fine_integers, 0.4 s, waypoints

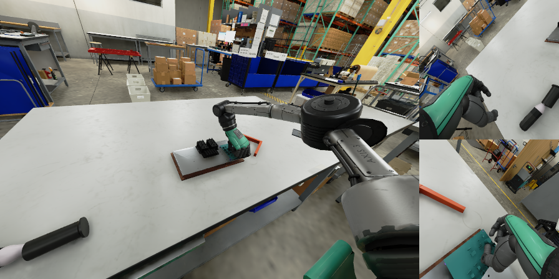R 535 -414 33, 3 -4 -100, -92 -40 -1, 10, tips 17 29 106, 18 65 108, 6 43 73, -10 40 65, -22 40 58. L 504 324 287, 0 0 -100, -96 27 0, 21, tips 15 -22 124, 15 -72 126, 6 -44 74, -10 -41 66, -22 -39 59. Base. Head -28 22. Camera 197 -44 438, 69 -44 -58, -46 -88 12
53542,-41373,3285,26110,-17103,717,986,1725,2920,10642,1780,6476,10757,645,4337,7333,-975,3978,6457,-2184,4004,5776,50364,32399,28713,-18945,25027,-3,2061,1470,-2200,12413,1505,-7166,12556,644,-4355,7404,-995,-4064,6581,-2162,-3948,5919,0,0,0,-4935,3891

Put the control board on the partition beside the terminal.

53580,-41579,3393,26316,-16993,289,925,1727,3025,10639,1781,6475,10751,645,4336,7433,-979,4013,6544,-2084,3904,5976,50367,32383,28711,-18945,25028,-2,2043,1549,-2205,12414,1503,-7147,12553,642,-4357,7414,-999,-4042,6516,-2155,-3945,5921,2,-4,-3,-4932,3892
